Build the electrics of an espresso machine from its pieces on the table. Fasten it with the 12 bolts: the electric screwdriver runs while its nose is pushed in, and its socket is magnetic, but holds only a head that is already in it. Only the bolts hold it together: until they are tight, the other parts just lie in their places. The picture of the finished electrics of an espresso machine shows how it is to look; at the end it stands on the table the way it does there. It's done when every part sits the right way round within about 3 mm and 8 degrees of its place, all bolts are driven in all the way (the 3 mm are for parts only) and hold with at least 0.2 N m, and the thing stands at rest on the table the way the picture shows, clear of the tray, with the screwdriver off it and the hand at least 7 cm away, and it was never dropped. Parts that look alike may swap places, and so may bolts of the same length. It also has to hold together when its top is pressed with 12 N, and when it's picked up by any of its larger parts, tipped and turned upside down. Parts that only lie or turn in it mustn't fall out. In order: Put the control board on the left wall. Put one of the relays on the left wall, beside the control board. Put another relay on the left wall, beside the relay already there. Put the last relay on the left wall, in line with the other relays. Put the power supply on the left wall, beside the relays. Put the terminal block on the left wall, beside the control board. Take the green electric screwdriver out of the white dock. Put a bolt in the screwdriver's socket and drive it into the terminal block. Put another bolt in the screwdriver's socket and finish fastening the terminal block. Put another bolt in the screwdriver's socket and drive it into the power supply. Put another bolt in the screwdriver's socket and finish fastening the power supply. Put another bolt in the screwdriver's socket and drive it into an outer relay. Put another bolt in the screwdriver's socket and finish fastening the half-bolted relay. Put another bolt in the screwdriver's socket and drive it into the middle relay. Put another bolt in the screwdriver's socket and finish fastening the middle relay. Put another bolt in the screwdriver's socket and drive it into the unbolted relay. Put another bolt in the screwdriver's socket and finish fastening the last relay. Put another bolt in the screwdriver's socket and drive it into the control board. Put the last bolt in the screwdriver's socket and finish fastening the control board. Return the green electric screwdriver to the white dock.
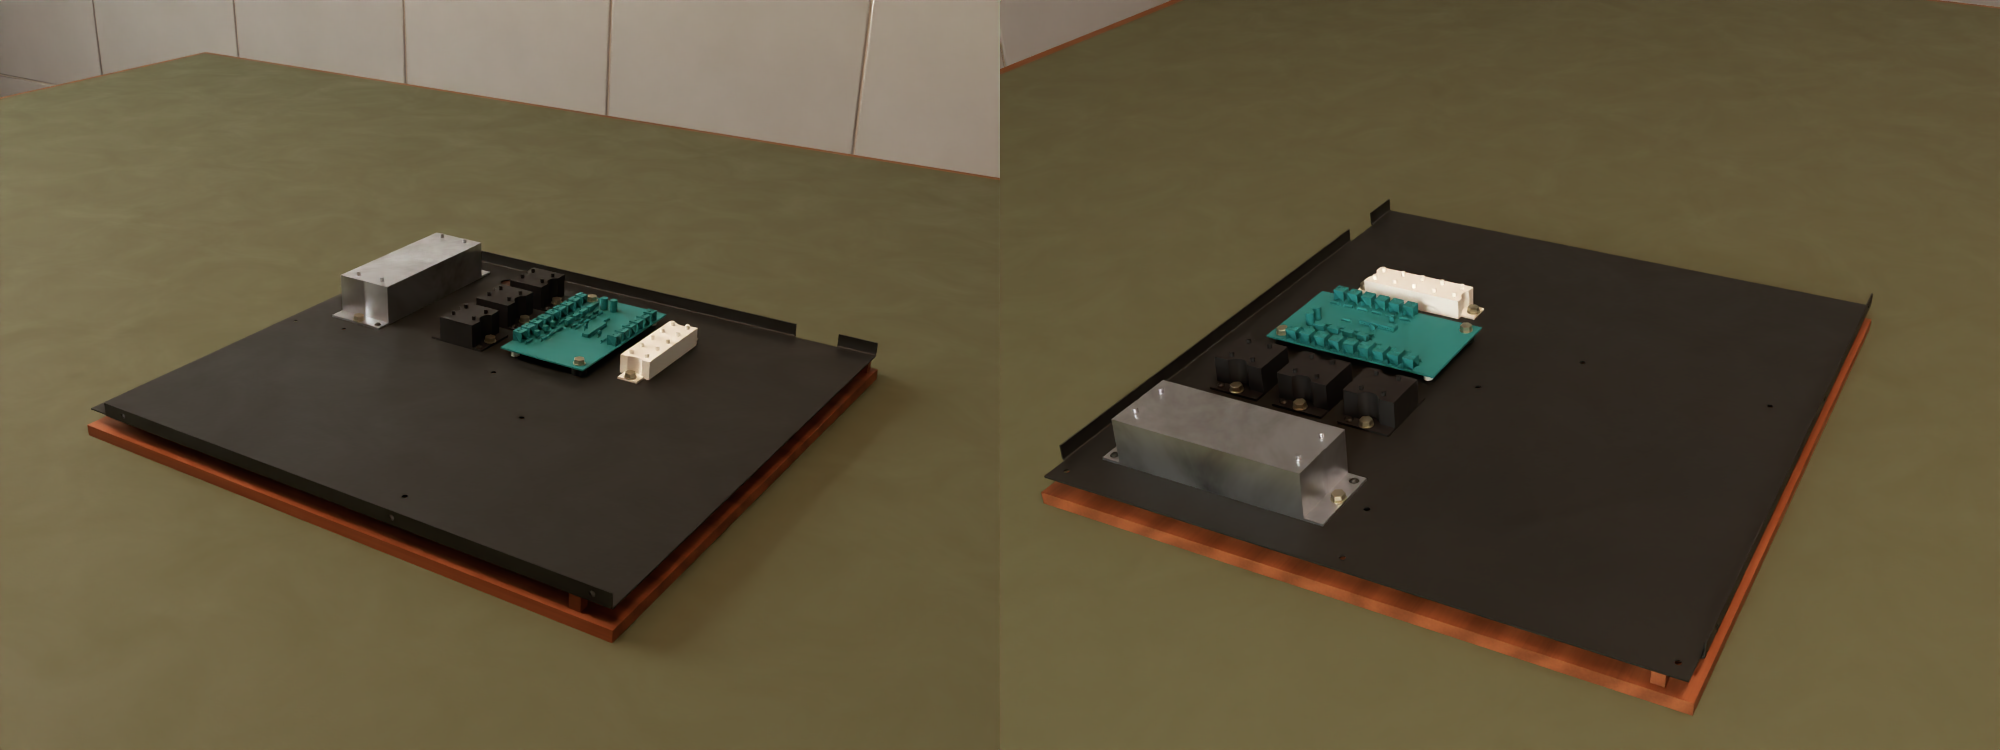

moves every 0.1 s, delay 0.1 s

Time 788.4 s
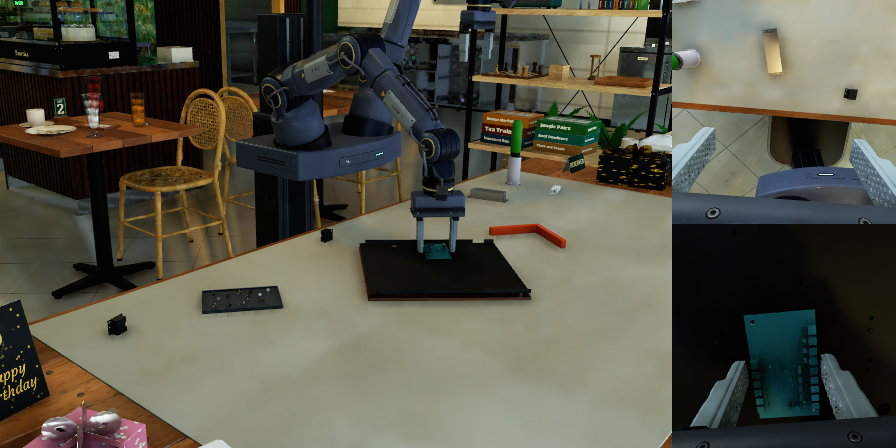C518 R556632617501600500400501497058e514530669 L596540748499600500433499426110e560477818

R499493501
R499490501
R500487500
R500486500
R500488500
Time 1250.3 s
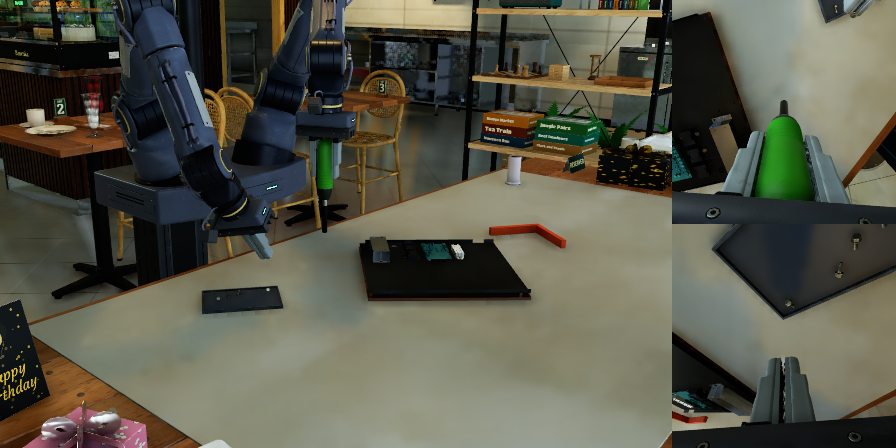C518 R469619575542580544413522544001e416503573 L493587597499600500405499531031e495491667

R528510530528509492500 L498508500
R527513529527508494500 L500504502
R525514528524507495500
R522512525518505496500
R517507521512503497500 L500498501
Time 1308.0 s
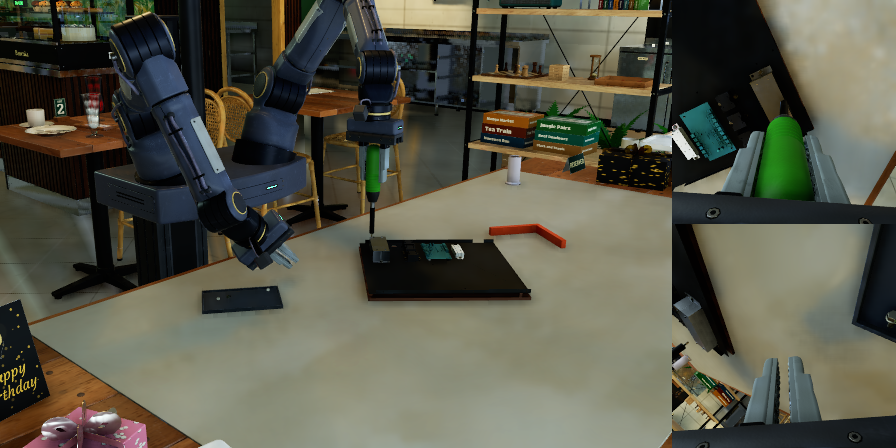C518 R478628587548566558429568481007e417519562 L522592617499600500412499547031e508491681

R483500487471469487500 L536502523500498500500
R484499488473468488500 L528505518500498500500
R484499488475467489500 L519507512
R483499488475465490500 L511507507
R483500487476464491500 L504506503
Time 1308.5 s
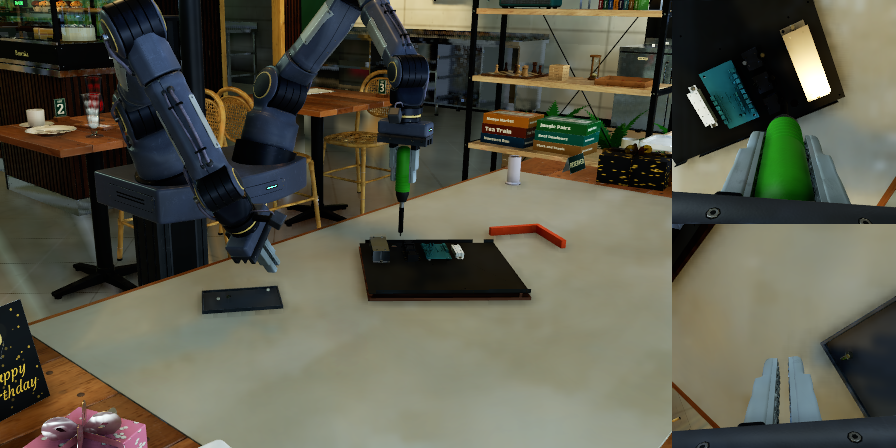C518 R469628580534583545478553418007e413512565 L537595626499600500410499544031e514493687

R483500487478464493500
R483499487480463494500
R483499487481461495500 L499498501
R483499487482461497500
R483499487483461498500e507490510
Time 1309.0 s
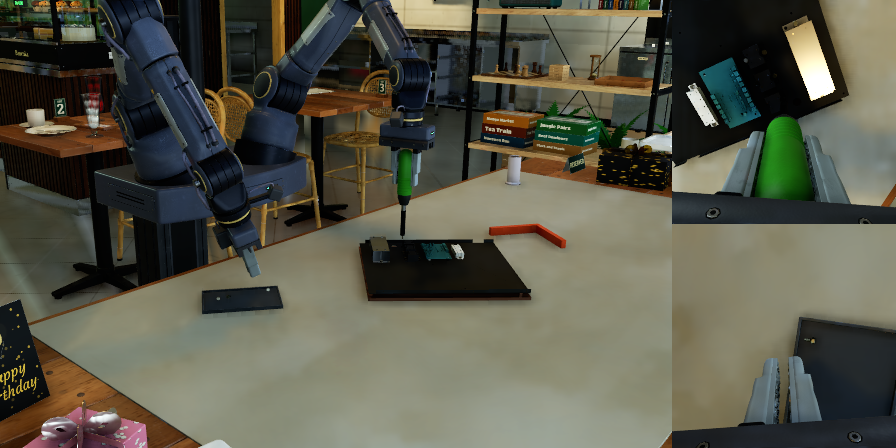C518 R460628573519594529547517413007e411506569 L538597626499600500410499544031e515493687

R483498487484460499500
R484500488486462501500
R486502489488465502500
R489506492491473502500
R492509495494481502500
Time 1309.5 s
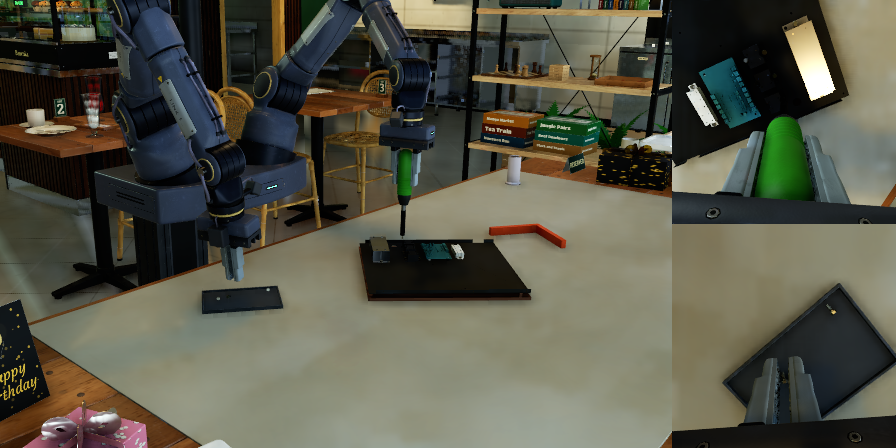C518 R452629566505599512593500462007e413502573 L538597626499600500410499544031e515493687

R496509497497490501500
R498508499
hold
hold
R500499501
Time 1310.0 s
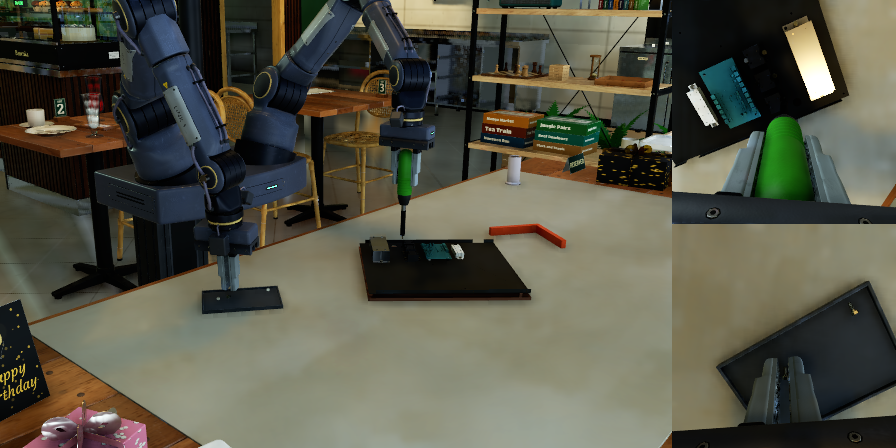C518 R450633564502600508597500475007e416504572 L538597626499600500410499544031e515493687

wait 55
R499500501 L499499501
R499501501 L499500500
R499503501 L498502500
R499505501 L498505500
R499505501 L499506501
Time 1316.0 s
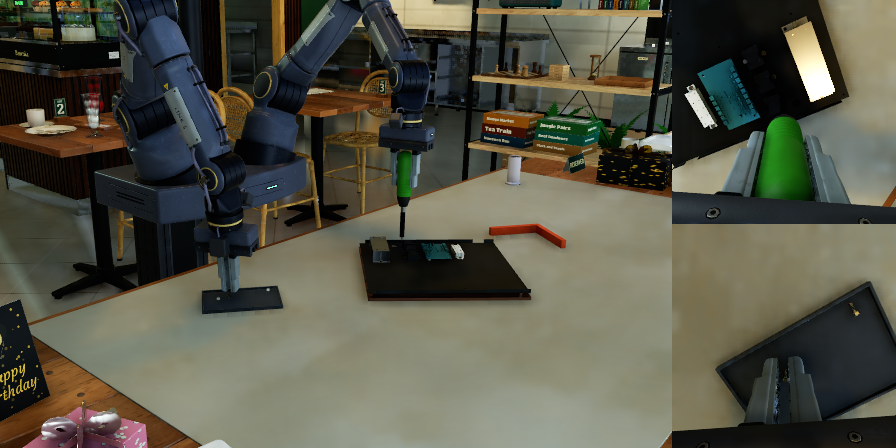C518 R450634565502600508597500475007e417504572 L537598626499600500410499544031e515494686

R500505500 L500505501
R500504500 L500504501
R499503500 L500503501
R499502501 L500501501
L500500501
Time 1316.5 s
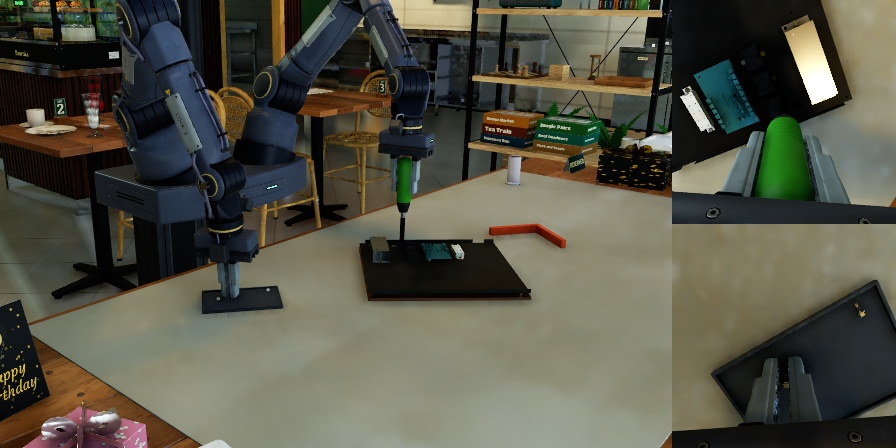C518 R450636564502600508597500474007e418506571 L538601626499600500410499544031e516495685

L500501501
L501501501
L500501501
L500501500
hold
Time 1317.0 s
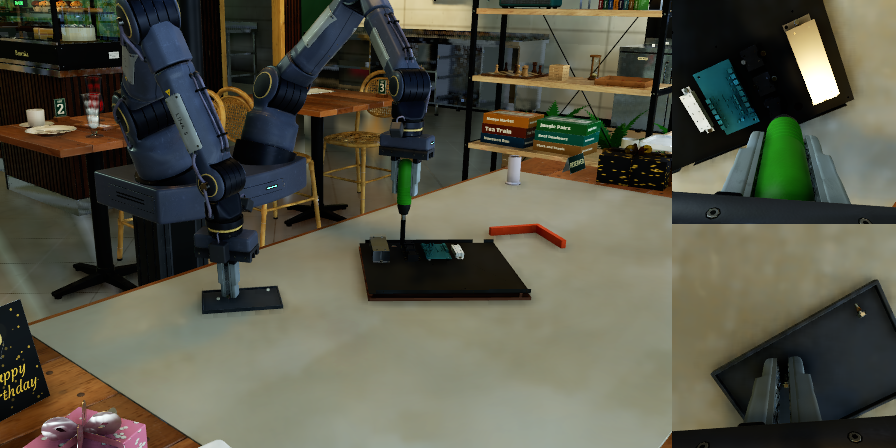C518 R450636564502600508597500474007e418506571 L538602626499600500410499544031e516496685

hold
L499499501499500499500
hold
hold
hold
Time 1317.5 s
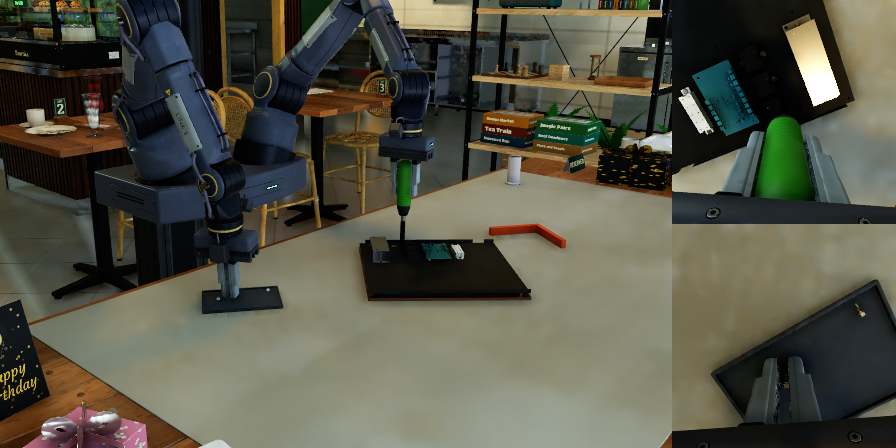C518 R450636564502600508597500474007e418506571 L538603626499600500410500544031e516496684

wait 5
R500501501500501500493
hold
hold
hold
hold
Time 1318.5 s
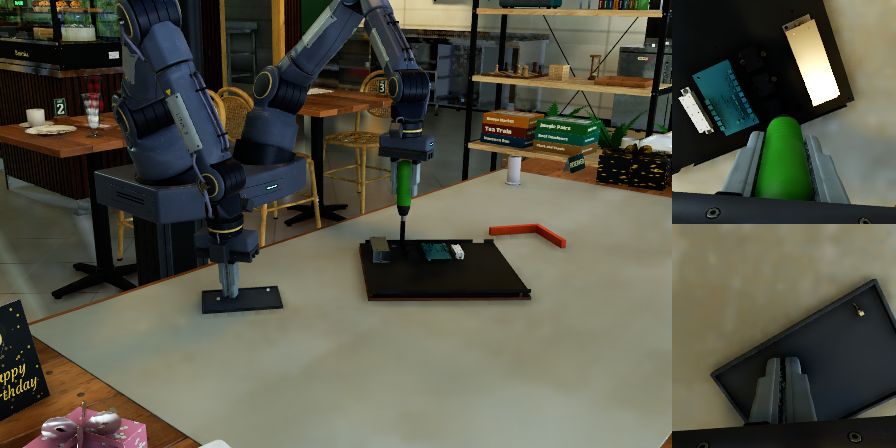C518 R450636564502600508596500474002e418506571 L538603626499600500410499544031e516496684

L500500501
L499501501
L499503501
L500503500
L500505500
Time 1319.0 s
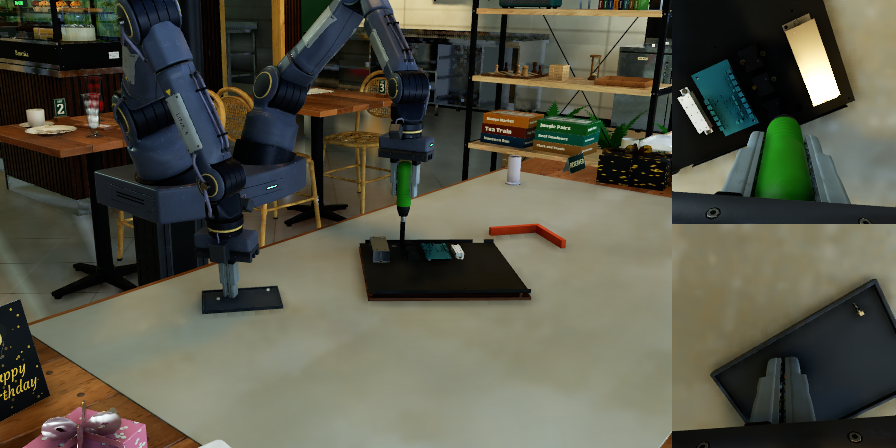C518 R450636564502600508596500474001e418506571 L538603626499600500410500544031e516496684

L500505500
L499505501
hold
L500504500
L500504500
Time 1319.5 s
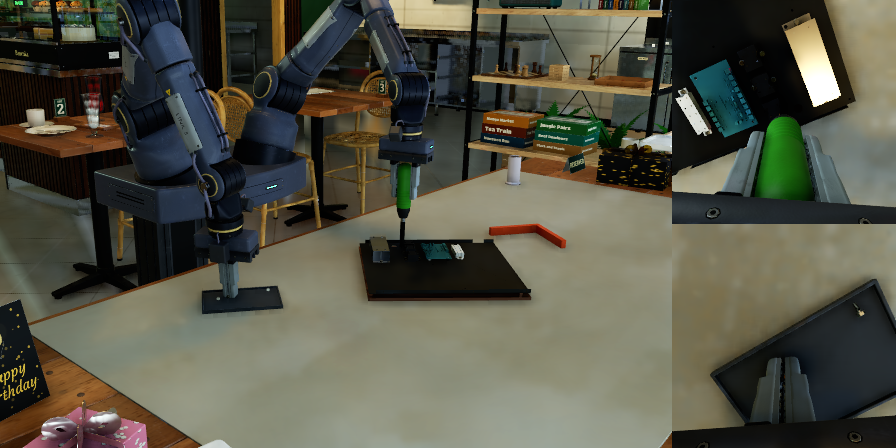C518 R450636564502600508596500474001e418506571 L538604626499600500410499544031e517496684

hold
hold
hold
hold
L500504500
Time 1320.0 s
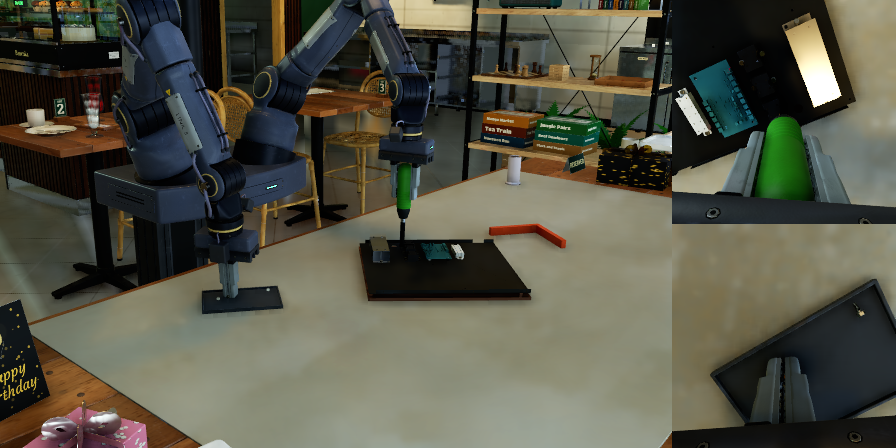C518 R450636564502600508596500474001e418507571 L538604626499600500410499544031e517497683

hold
hold
L499504501
hold
hold
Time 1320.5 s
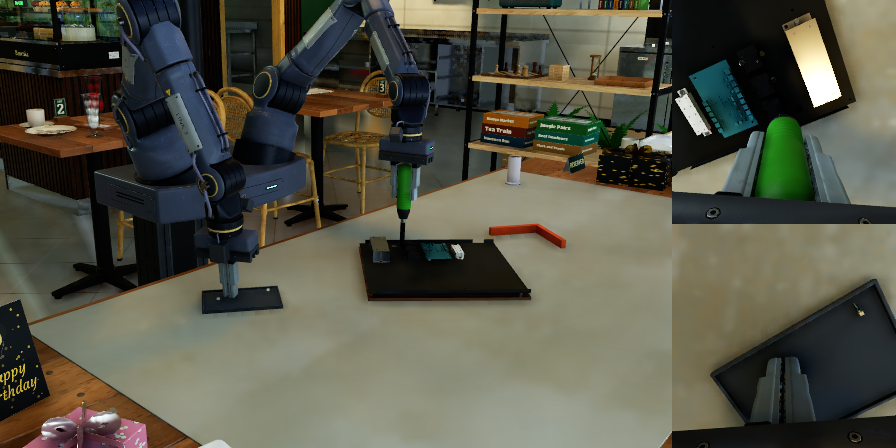C518 R450636564502600508596500474001e418507571 L538605626499600500410499544031e517497683

L500504500
hold
hold
hold
hold
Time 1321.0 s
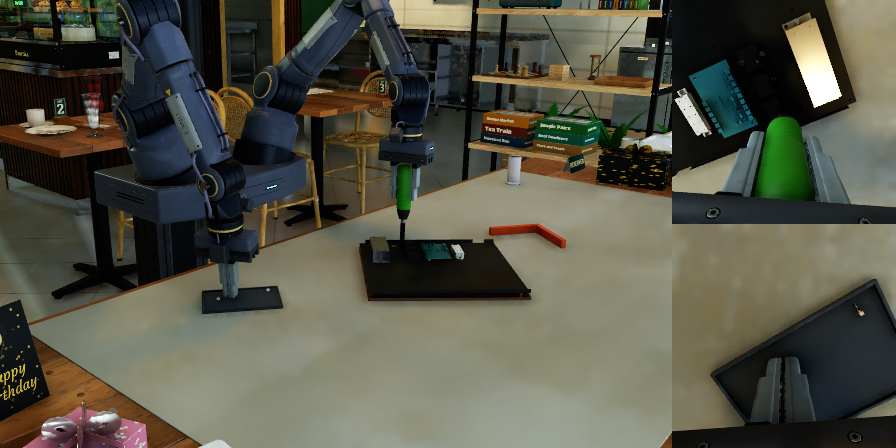C518 R450636564502600508596500474001e418507571 L538605626499600500410499544031e517497683

hold
hold
hold
hold
hold
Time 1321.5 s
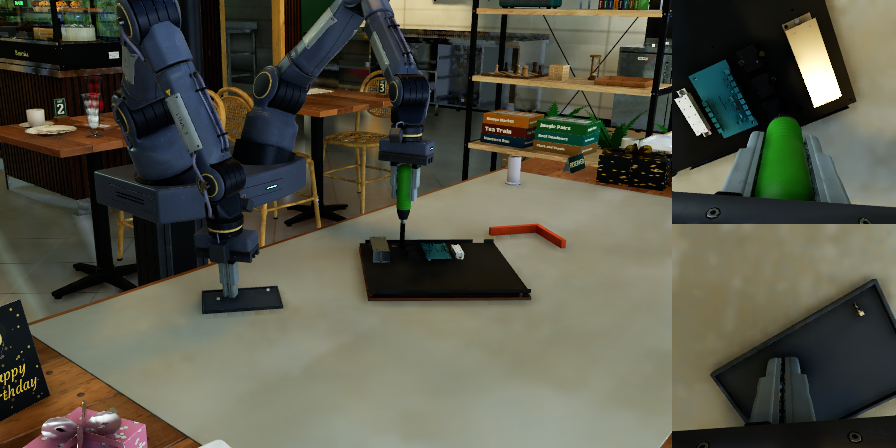C518 R450636564502600508596500474001e418506571 L538605626499600500410499544031e517497683

hold
hold
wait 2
R499500501
R499498501 L500501501
R500495501 L499498501
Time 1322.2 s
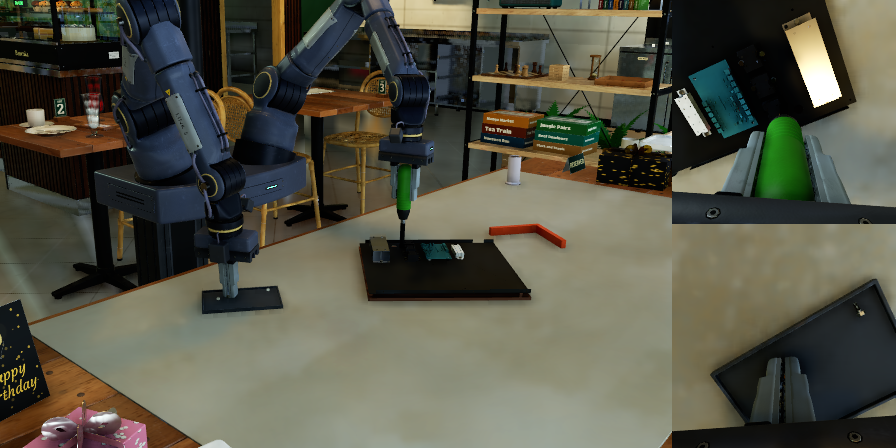C518 R450636564502600508596500474001e418506571 L538605626499600500410499544031e517497683

R500492501 L499495501
R500489502 L499491501
R500487501 L500485501
R499489501 L500481501
R499493501 L500482501
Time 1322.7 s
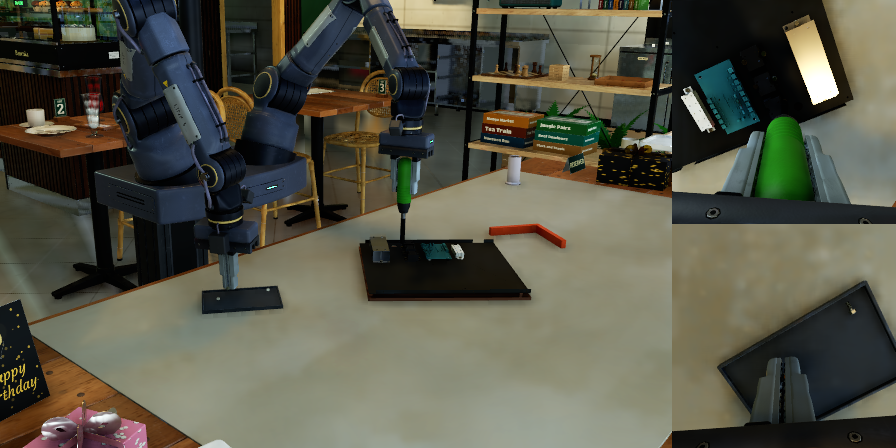C518 R450631565502600508596500474001e416503573 L538600626500600499410500544031e516495685

R499496501 L499485501
L499489501
L499493500
hold
hold
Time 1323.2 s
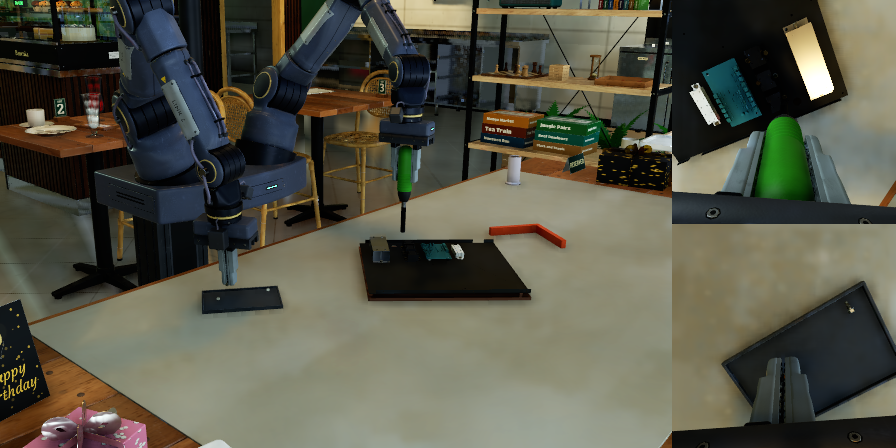C518 R450630565502600508596500474001e415502573 L538595626500600500410500544031e514493688

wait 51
R500499501
R502498502501504500500 L495496498
R504497504503511499500 L489493494
R507495507506521499500 L480488488500499500500
R509494509509529498500 L472485483
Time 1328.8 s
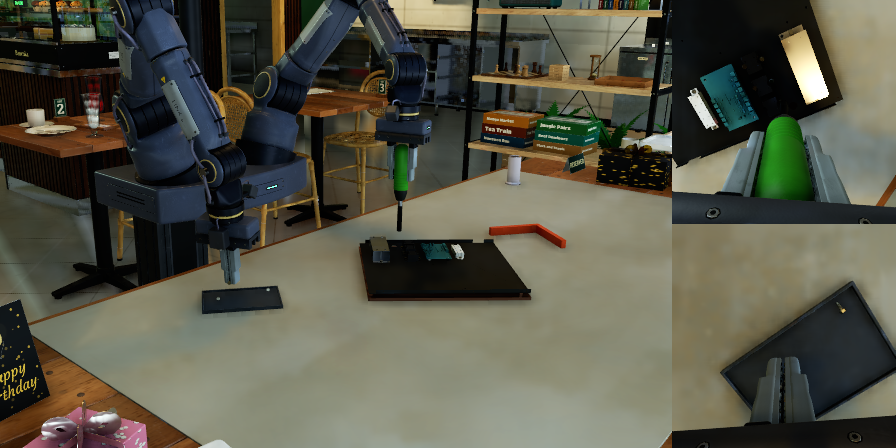C518 R451629566504599511593501463001e415502573 L535593624500600500410500544031e513492687

R512494511512536498500 L465483478500498500500
R514494513515540499500 L461483476
R515494514517541501500 L459485474500498500500
R515494513517540502500 L459489475500498500500
R515495513518539504500 L458493475500498501500
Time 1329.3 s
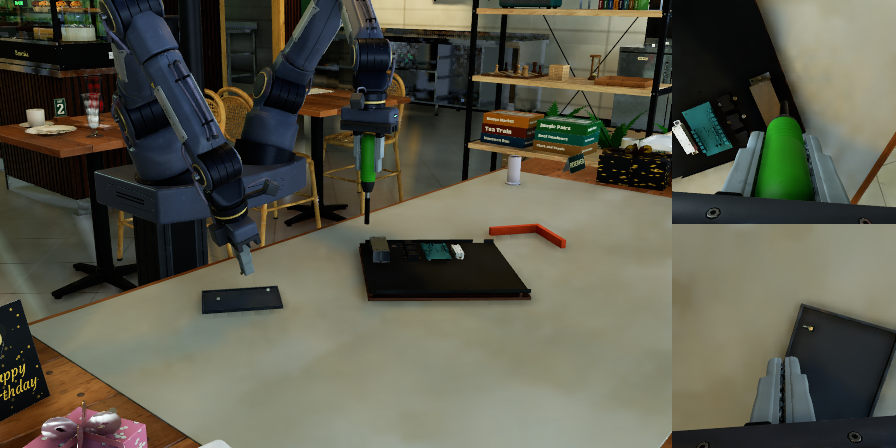C518 R460626573520593530540520411001e411504570 L513585610500600500409500541031e504489679

R515496514520539505500 L457496475
R515497513522538506500 L461501477499498500500
R515497513523537508500 L466505479
R515497514524535509500 L476508485500499500500
R515498513525535510500 L485511491
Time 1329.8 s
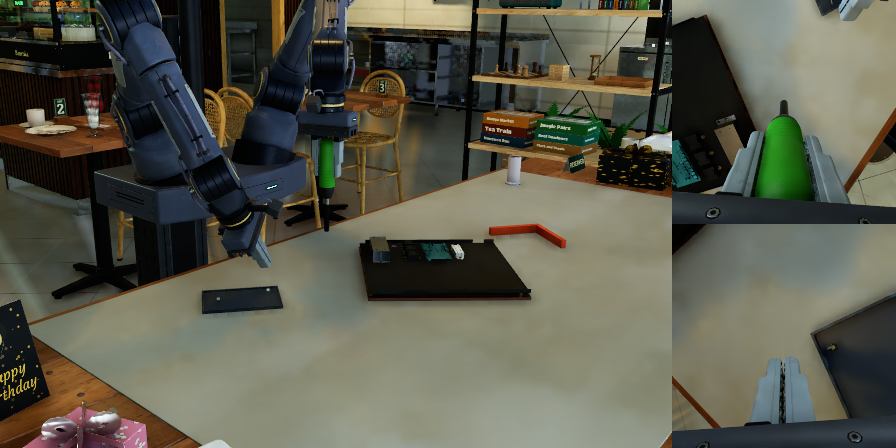C518 R467625579534583545477554419001e411508568 L494586598499600500408499538031e497491669

R515498513527533512500 L493510496
R515499513528531513500e511514494 L498507499
R515500513529531514500 L500504501
R514500513529529515500
R514501512530527516500
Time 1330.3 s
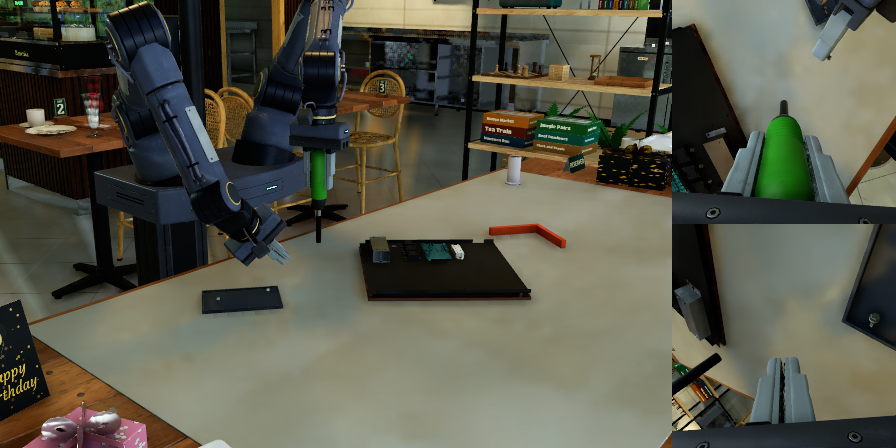C518 R476625585548565559428568484001e415515564 L492591596499600500408499538031e496493665

R515501512531525517500
R514502512532523518500
R514503512533522518500
R514503512530519517500
R514502513527515516500
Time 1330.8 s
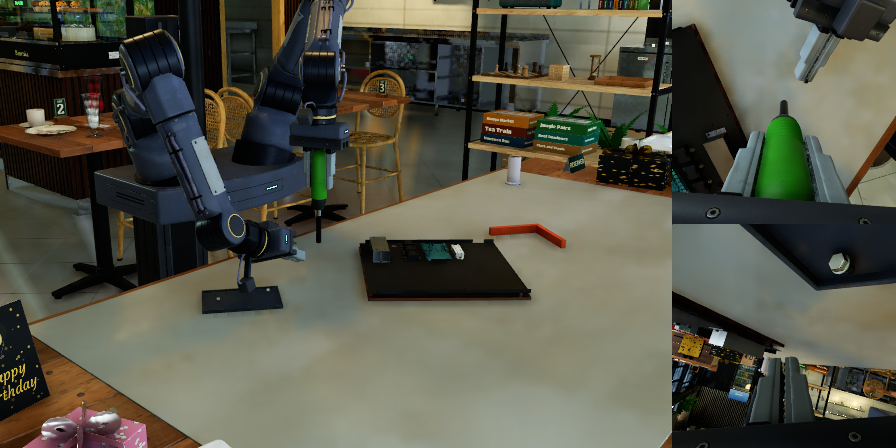C518 R484626591558544568419529551001e421526560 L492591596499600500408499538031e496493665

R514501514521511512500
R512499513513507507500
R509499512506504504500
R506499509502501501500
R503498505
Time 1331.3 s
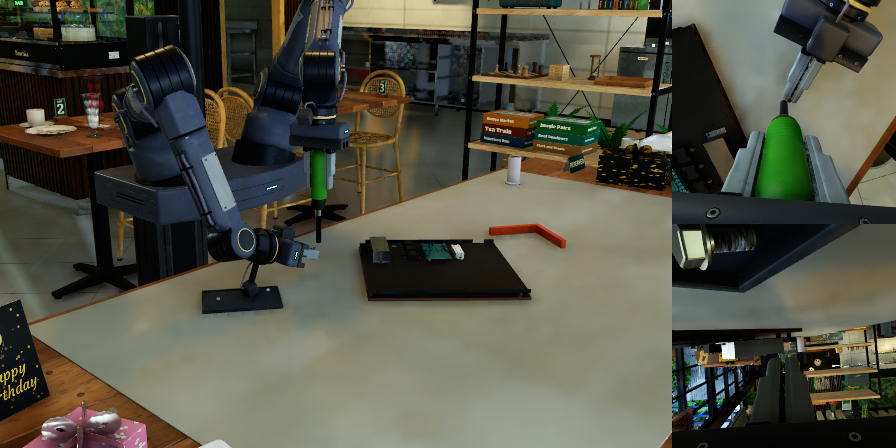C518 R490627597562535570426499567001e426533559 L492591596499600500408499538031e496493665

hold
hold
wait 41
L499499502
L498500503
L497500504
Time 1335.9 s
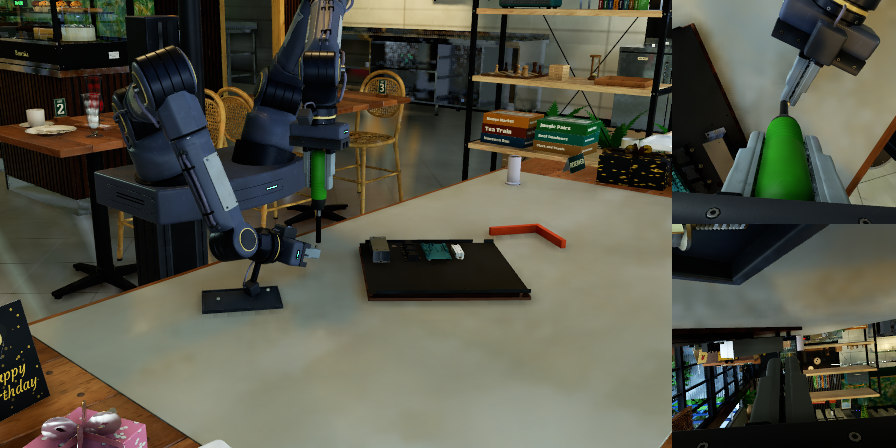C518 R490626597562534570425500566001e426533560 L491591596499600500408499538031e496493665

L498501505
L498502504
L499502503
L499501502
hold
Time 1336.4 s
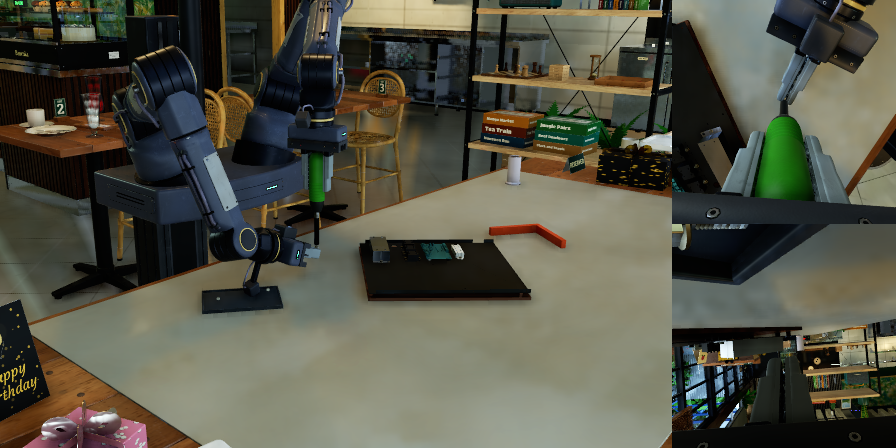C518 R490626597562534570425500566001e426533560 L490593598499600500408499538031e496493665

L499500501
L500501501
L500501501500499500500
L500500501500495500500
L500500502500492500500
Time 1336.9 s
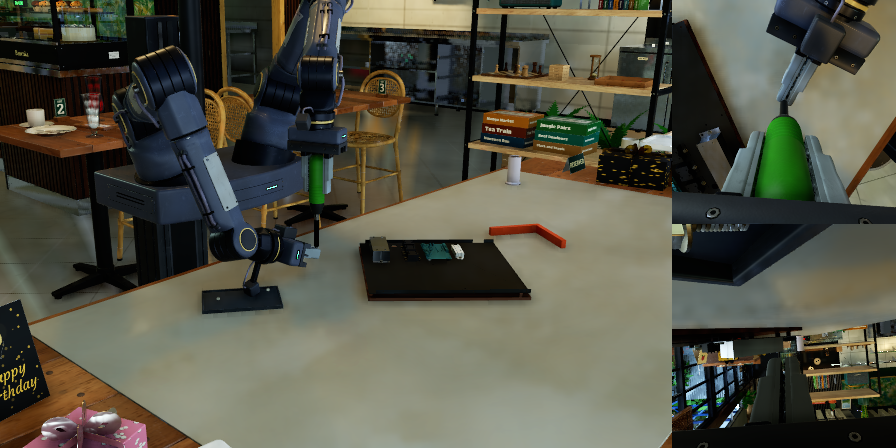C518 R490627597562534570425500566001e426533560 L490594598499600500407499536031e496493665

L500500502500491500500
L500500502500491500500
L499499501500491500500
L499499501500491499500
L499500501500491500500
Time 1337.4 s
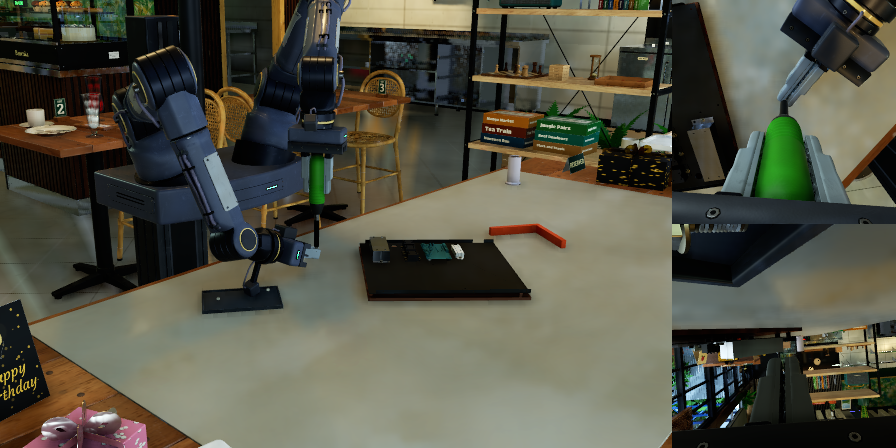C518 R491626597562534570425500566001e426533560 L490594598500600500402499518031e494493664

L500500501499492500500
L500499502500495500500
hold
L500499501
hold
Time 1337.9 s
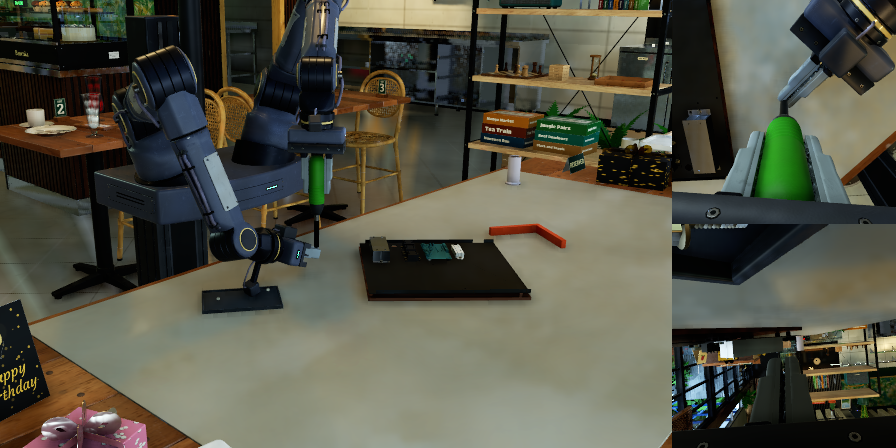C518 R491627597562534570425500566001e426533560 L490594598499600500401499511031e493492664

hold
hold
hold
R500499501500500500515
R500499501500500500507
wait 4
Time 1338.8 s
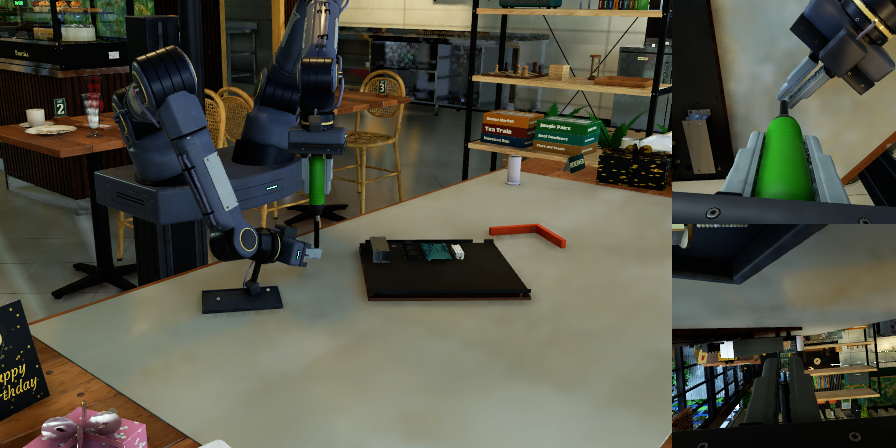C518 R491626597562534570425499566007e426533560 L491594598499600500401499511031e493493664

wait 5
L500497501
L500495501
L499493501
L499492502
L500492502
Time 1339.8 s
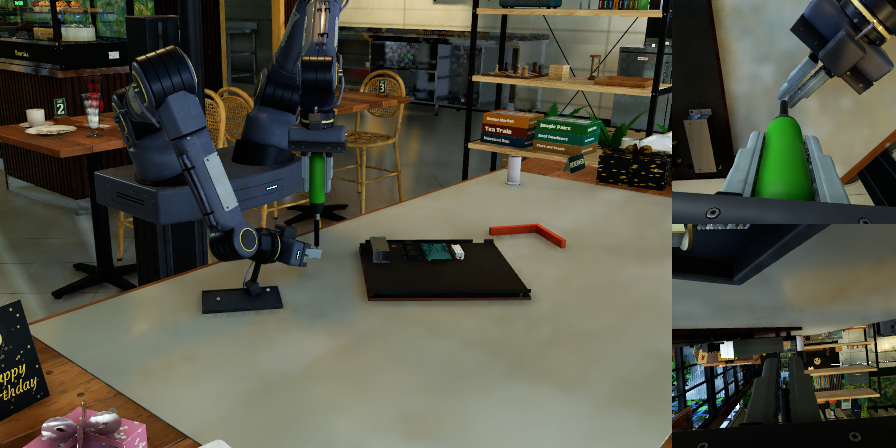C518 R491626597562534570425499566007e426533560 L490593597499600500401499511031e493492664

L500493501
L500494501
hold
hold
L499498501
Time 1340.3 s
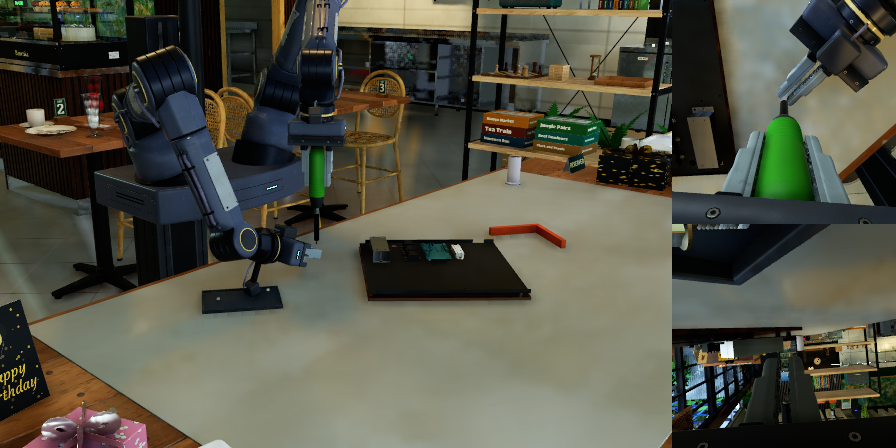C518 R491626597562534570425499566007e426533560 L490590597499600500401499511031e493491665

hold
hold
L500499502
hold
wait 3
L500498501
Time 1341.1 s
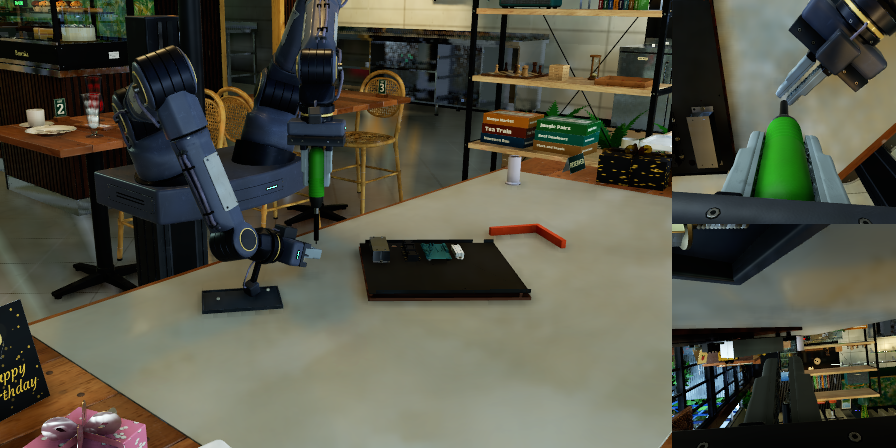C518 R491626597562534570425499566007e426533560 L490590598499600500401499511031e493491665

hold
hold
hold
hold
hold
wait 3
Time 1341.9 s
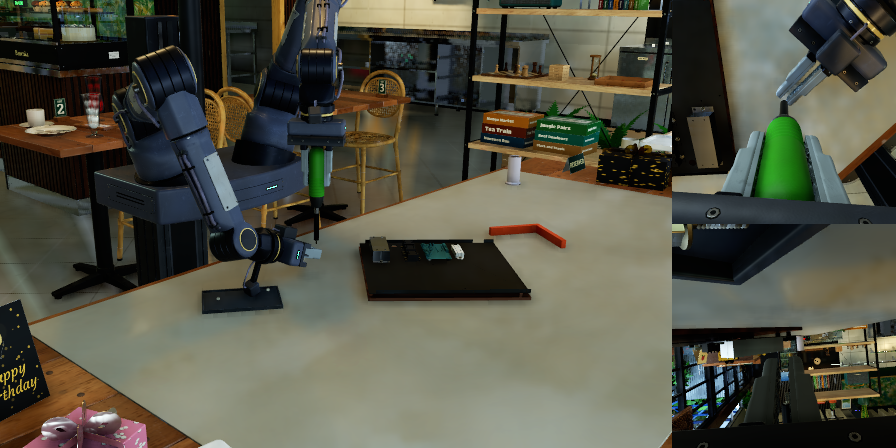C518 R491626597562534570425499566007e426533560 L490590597499600500401499511031e493491665

hold
hold
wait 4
R499499501498499499500 L502499503
R497500499494497497500 L507499506499501500500
R494500497488494493500 L516499510499503500500
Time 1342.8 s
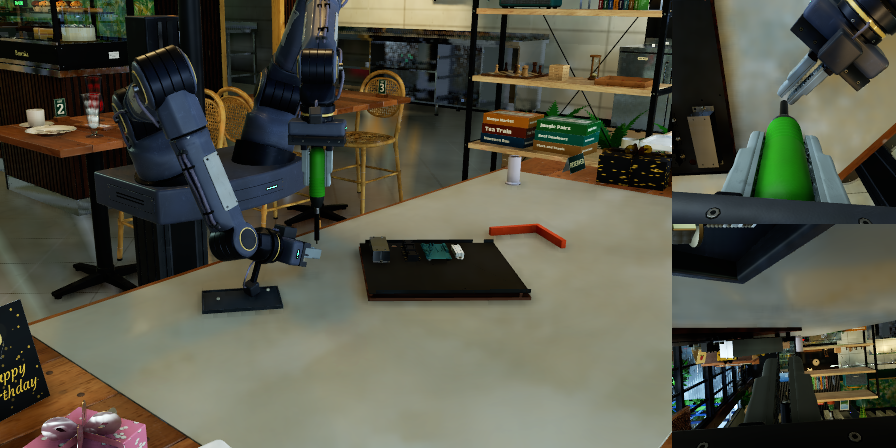C518 R490627597562535570424504565007e426532560 L492590598499600500401499511031e494491666

R490500494480490488500 L526499514500505500500
R487500492474486485500 L535499519500506500500
R485501490470482483500 L541501523500507500500
R484501489468479481500 L545501525500508500500
R484501488468477481500 L545501525500509500500
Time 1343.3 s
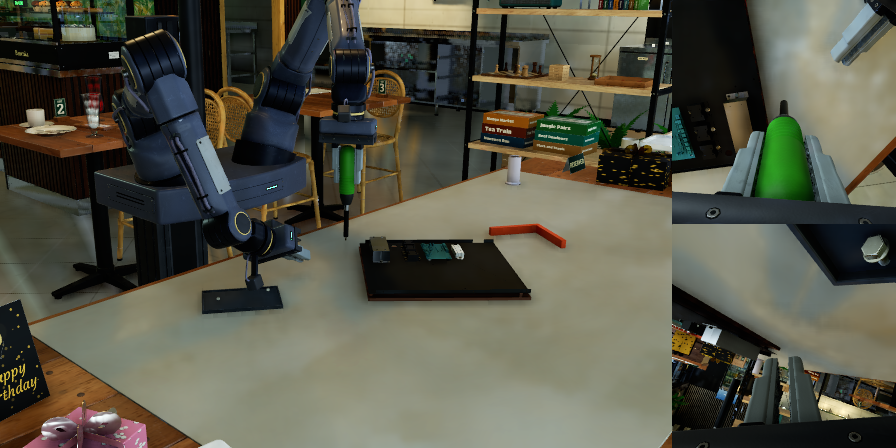C518 R484627593556550566418546534007e422526560 L508591607499600500402499522031e501491673

R484500488469476482500e492483505 L544500525500509500500
R484500488470474483500 L544501525500508499500
R483500488471473484500 L545502525500508499500
R483500488472472485500 L542502524500508500500
R483500488473470486500 L538503521500507500500
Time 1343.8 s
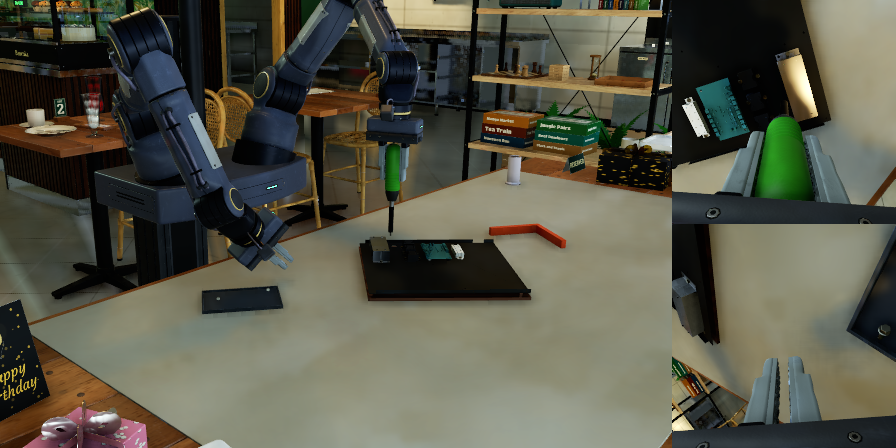C518 R475627586546568557439571464007e416518563 L533593620499600500407499537031e511492683

R482500488473468486500 L531505517500505500500
R482500488475467487500 L520507512500504500500
R482500487476466489500 L510507506
R482500487477465490500 L503505502
R482500488478464491500 L500502501
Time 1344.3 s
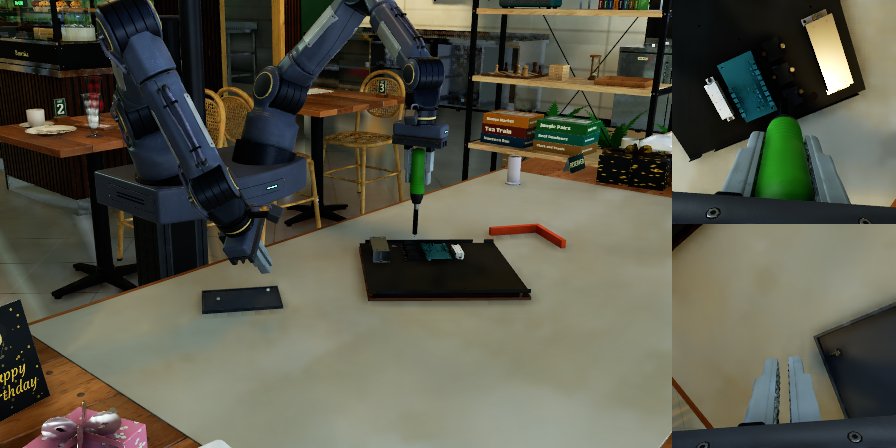C518 R466628579532583545495549413007e411511565 L545596626499600500410499544031e517495687

R482499488479463492500
R483499488480462493500
R483499487481461494500
R483499487483461496500
R482498487484460498500e504492507
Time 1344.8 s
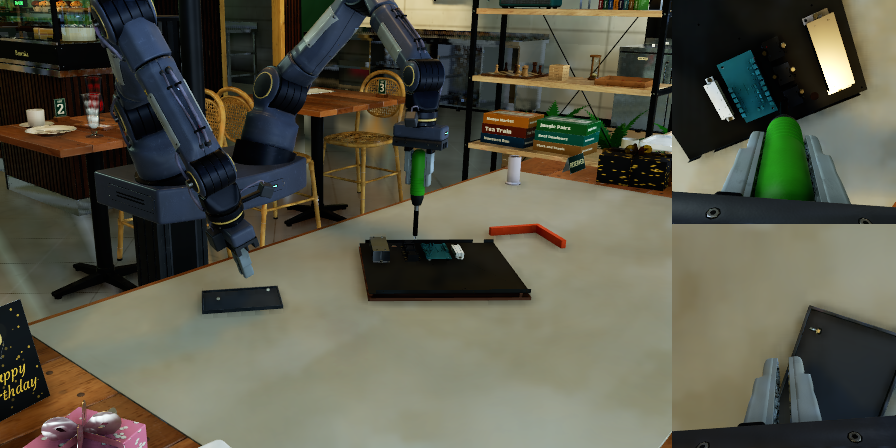C518 R456628572518594529563512423007e408506568 L545597626499600500410499544031e517496687

R483499488486460499500
R483499487487460500500
R484500488489463501500
R486503490491468501500
R490508493493476501500
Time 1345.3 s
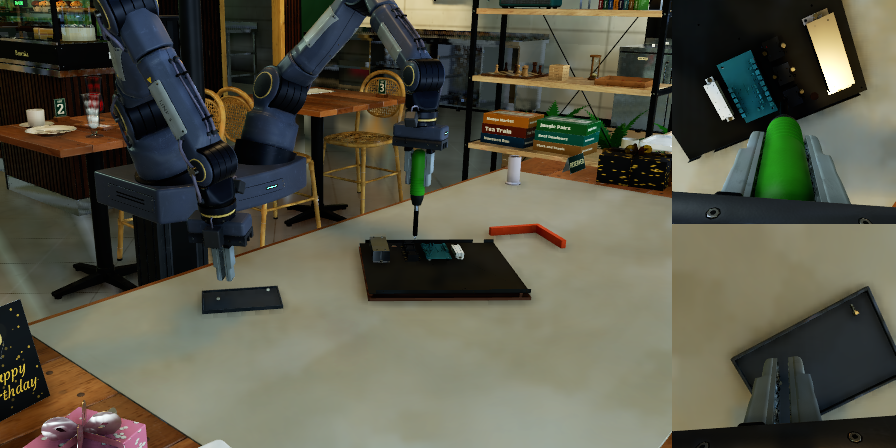C518 R447628564503599514599499484007e409502571 L545597626499600500410499544031e517496686

R493510496496485502500
R497509498498493501500
R499506500
R499503501500500500500
hold
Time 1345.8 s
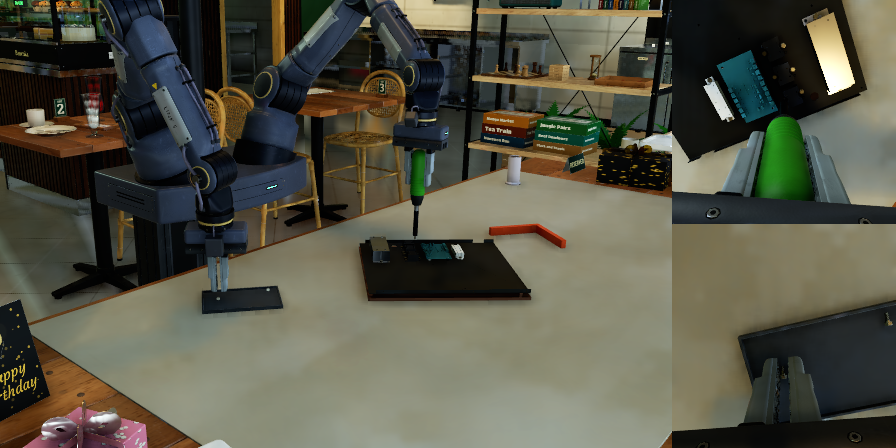C518 R445633562499600509600500504007e411505570 L545597626499600500410499544031e517496686

hold
hold
hold
hold
hold
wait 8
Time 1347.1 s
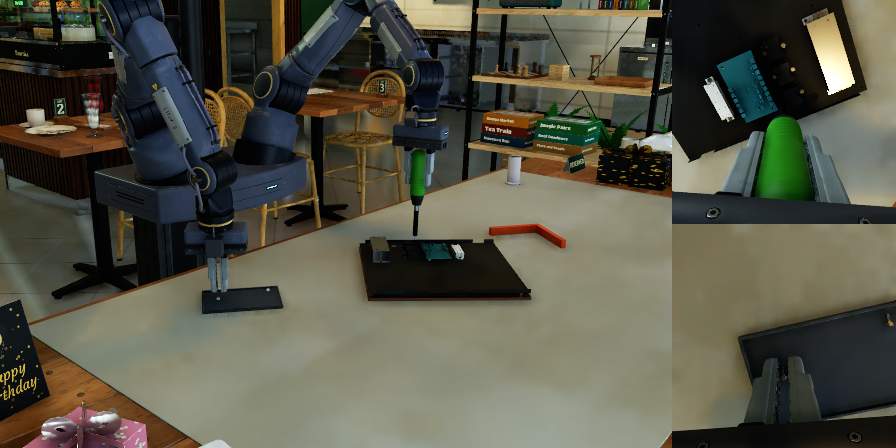C518 R445633562499600509600500504007e411505570 L545597626499600500410499544031e517496686

hold
hold
hold
hold
hold
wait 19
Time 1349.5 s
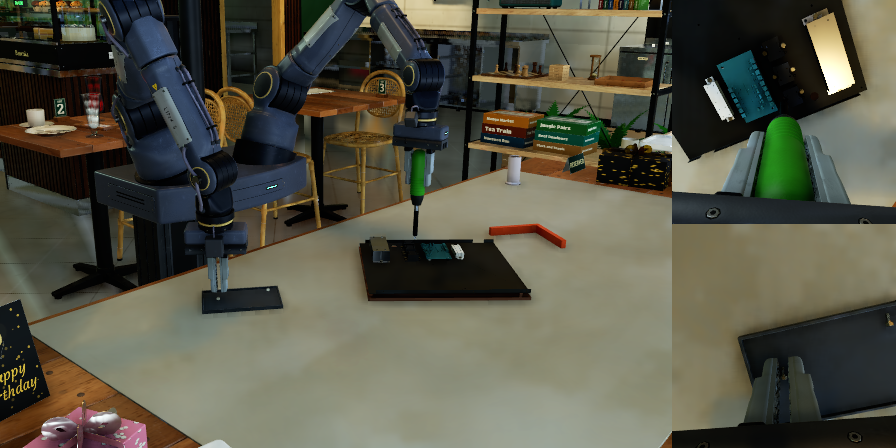C518 R445633562499600509600500504007e411505570 L545597626499600500410499544031e517496686

hold
hold
hold
hold
hold
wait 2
